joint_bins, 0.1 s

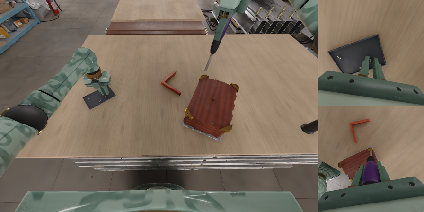R joints 108 21 -78 49 135 -134 25, 642 -226 304, 0 0 -100, 79 -61 0, 34. L joints 61 28 -43 64 88 -116 66, 597 292 24, 0 0 -100, 13 -99 0, 12. Torso joints 274. Base. Head 0 56. Camera 164 0 536, 56 0 -83, 0 -100 0

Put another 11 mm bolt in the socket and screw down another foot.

128 128 128 128 128 128 128 57 127 128 128 128 127 129 127 28 128 128 128 128 128 128
